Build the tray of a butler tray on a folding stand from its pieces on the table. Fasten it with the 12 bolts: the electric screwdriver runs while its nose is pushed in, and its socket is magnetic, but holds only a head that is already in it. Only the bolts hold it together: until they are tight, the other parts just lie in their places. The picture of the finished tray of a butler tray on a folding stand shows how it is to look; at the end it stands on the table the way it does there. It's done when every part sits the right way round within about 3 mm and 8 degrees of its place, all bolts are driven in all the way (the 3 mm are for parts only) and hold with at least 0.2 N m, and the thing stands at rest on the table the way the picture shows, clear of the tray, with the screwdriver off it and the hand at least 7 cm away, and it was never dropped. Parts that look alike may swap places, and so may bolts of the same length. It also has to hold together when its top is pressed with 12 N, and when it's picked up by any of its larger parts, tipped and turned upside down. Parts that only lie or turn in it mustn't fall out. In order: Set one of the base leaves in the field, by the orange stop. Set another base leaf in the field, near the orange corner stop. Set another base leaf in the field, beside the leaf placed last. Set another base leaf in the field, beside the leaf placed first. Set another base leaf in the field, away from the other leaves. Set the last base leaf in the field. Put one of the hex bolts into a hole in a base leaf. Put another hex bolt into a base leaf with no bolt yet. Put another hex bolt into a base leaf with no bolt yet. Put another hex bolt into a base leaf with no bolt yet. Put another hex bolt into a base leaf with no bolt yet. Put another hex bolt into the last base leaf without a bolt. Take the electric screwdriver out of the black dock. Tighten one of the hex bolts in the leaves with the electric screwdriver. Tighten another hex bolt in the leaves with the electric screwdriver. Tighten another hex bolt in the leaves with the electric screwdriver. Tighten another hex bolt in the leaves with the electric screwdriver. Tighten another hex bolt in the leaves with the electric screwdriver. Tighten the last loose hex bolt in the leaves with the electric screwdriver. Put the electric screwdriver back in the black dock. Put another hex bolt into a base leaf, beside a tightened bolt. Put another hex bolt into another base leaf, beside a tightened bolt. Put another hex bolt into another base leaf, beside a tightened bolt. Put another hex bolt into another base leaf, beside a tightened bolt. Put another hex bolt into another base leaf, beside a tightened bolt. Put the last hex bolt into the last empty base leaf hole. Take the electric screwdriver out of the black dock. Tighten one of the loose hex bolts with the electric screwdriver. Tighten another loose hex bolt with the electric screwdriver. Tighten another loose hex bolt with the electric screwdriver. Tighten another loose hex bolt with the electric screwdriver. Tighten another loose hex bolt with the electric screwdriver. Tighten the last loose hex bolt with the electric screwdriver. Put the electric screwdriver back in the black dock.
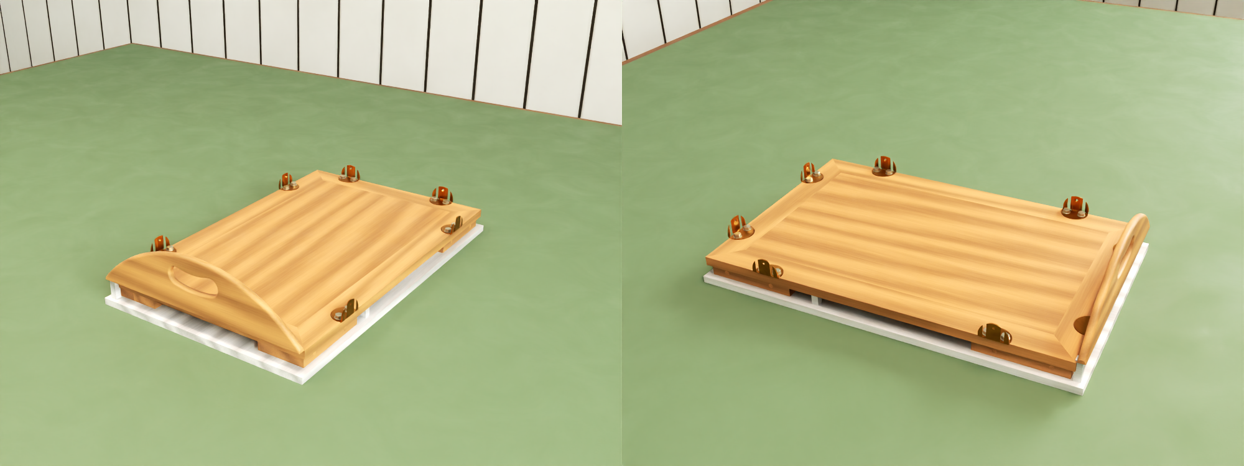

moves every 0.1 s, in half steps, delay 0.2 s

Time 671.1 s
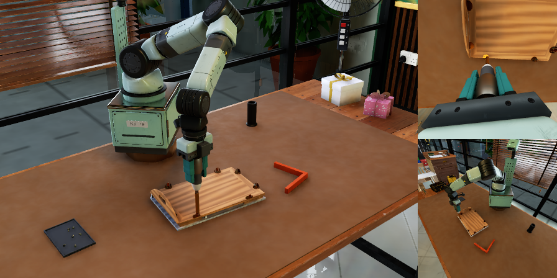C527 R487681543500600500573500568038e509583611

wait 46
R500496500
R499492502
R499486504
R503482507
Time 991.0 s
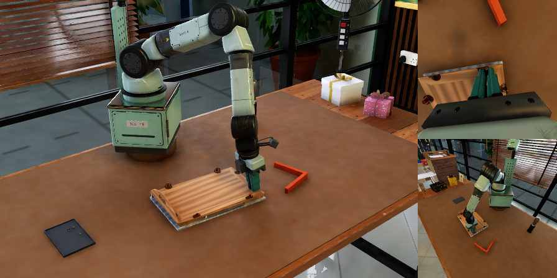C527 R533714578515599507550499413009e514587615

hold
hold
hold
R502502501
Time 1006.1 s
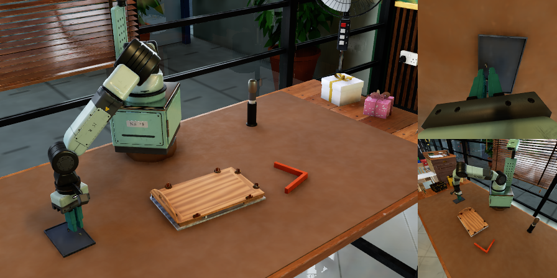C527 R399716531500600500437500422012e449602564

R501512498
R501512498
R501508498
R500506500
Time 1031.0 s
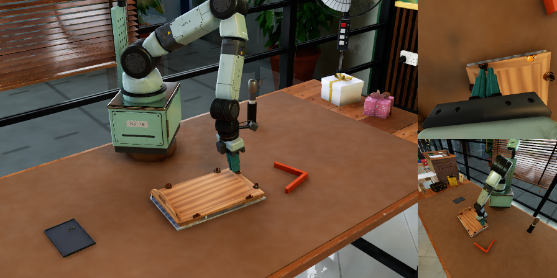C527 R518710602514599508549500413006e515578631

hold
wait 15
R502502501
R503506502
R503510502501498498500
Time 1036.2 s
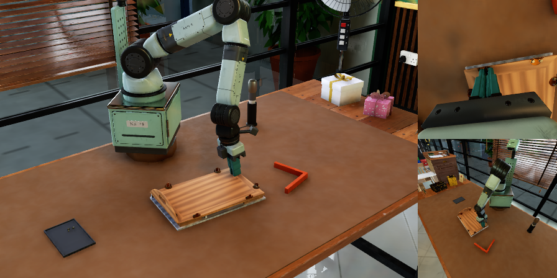C527 R519714602515598509549500413006e517582630

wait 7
Re488492479
R500504500500500500503
hold
hold
hold
hold
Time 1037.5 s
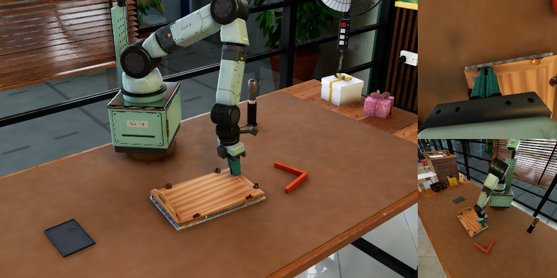C527 R519714602515598509549500413008e515581627

hold
hold
hold
hold
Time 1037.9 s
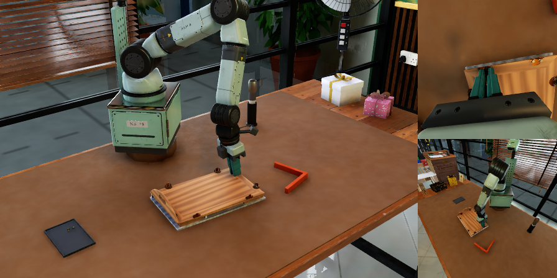C527 R519714602515598509549500413008e515581627

hold
hold
hold
hold
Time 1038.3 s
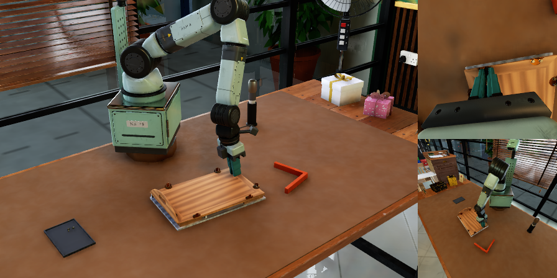C527 R519714602515598509549500413008e515581627

hold
hold
hold
hold
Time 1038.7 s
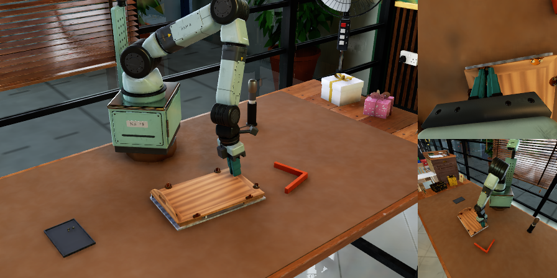C527 R519714602515598509549500413008e515581627

hold
hold
hold
hold
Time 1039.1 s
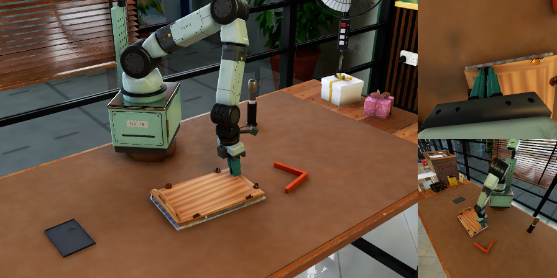C527 R519714602515598509549500413008e515581627

hold
hold
hold
hold
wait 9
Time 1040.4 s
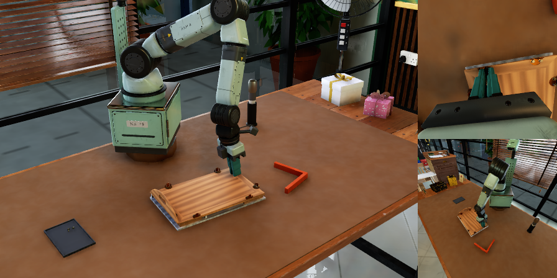C527 R519714602515598509549500413008e515581627

hold
hold
hold
hold
hold
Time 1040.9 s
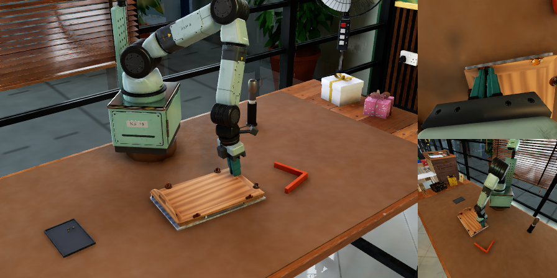C527 R519714602515598509549500413008e515581627

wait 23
R500500500
R500496500
R500488500
R500480500
R500470497
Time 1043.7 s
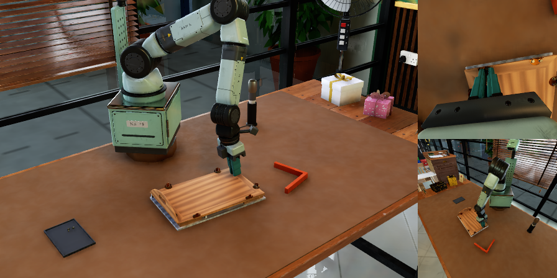C527 R519713602515598509549500413009e515580627

R496458492500502500500
R490452476499510502500
R483450458499518502500
R471452447499526502500
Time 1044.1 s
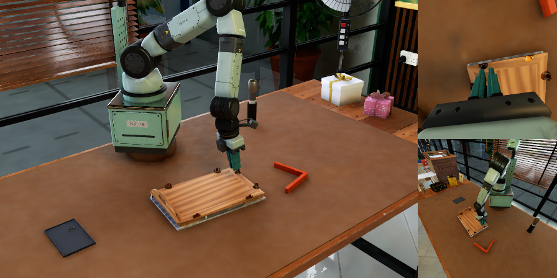C527 R518706601515598509548500412009e512575628

R461458445500534500503
R453466442500546500500
R447478443500554503500
R448488448500558503500
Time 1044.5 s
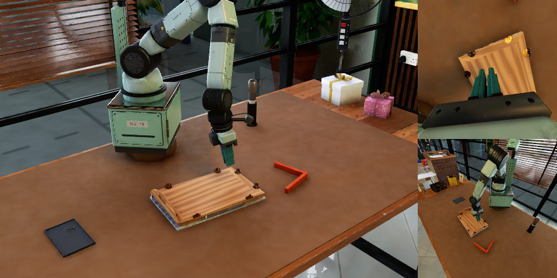C527 R510696588516599504523500403012e504567625

R447492450500562503500
R450496457500560503500
R452500464500560503500e500508486
R453502466499562502500
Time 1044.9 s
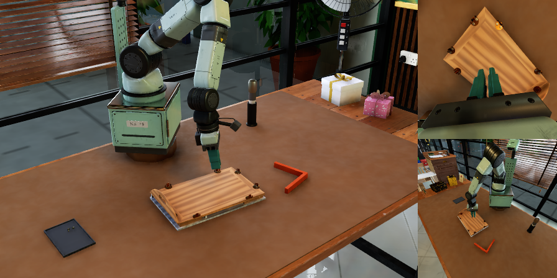C527 R500694578515599498481501402012e502566621

R453502469500562503500
R453502469500560503500
R457500471500560503500
R455498473500562503500
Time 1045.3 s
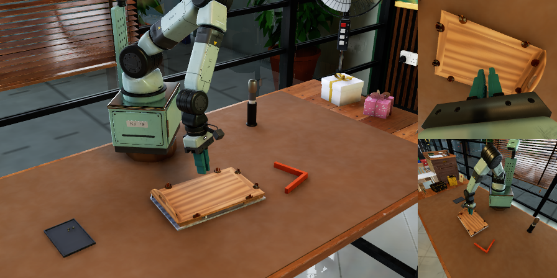C527 R491694572511599493445501417012e502568618

R457498477502560501500
R456500479502560501500e502512487
R455500480502560501500
R457500481502560501500
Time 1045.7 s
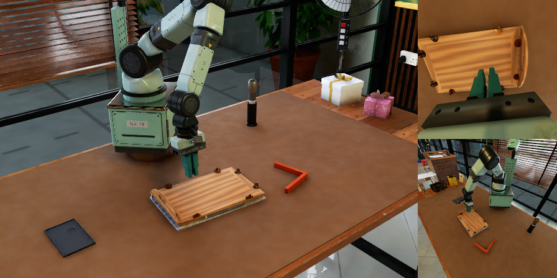C527 R482694567506599490414500449012e501569615

R457502481502560501500
R456502483502560501500
R456500486502560501500
R456500486503560500500e504520483
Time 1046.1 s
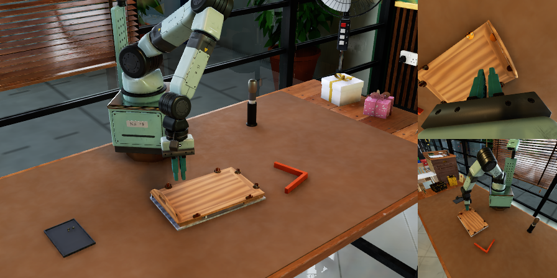C527 R473694563501599490400500490012e501572611

R458500487503560500500
R458500487503560500500
R457500484501562498500
R457500484501560498500
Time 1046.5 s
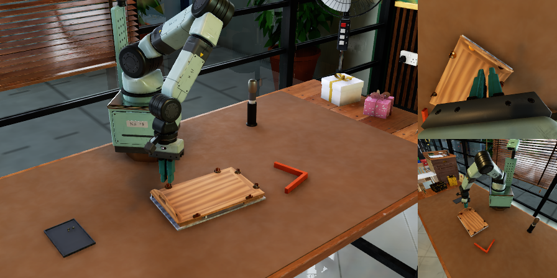C527 R464694560497600492406500534012e502576607

R456500486502560501500
R457500484502560501500
R456500483501562498500
R456500483500560497500
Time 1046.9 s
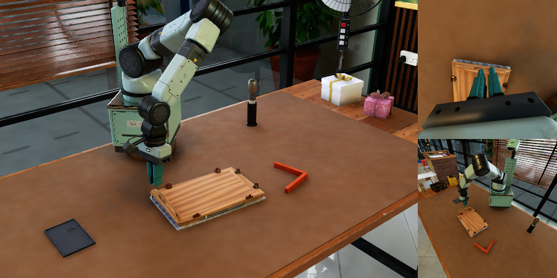C527 R454694556494600495429500571012e501580602

R457500484501560498500e489526470
R456500486501562498500
R456498486501560498500
R452498485500562497500
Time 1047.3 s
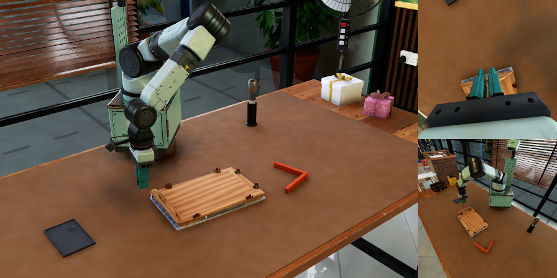C527 R445694553494600498466500594012e498584596

R453500484500560497500
R453502484500560497500
R451502482500560500500
R448504480500560500500
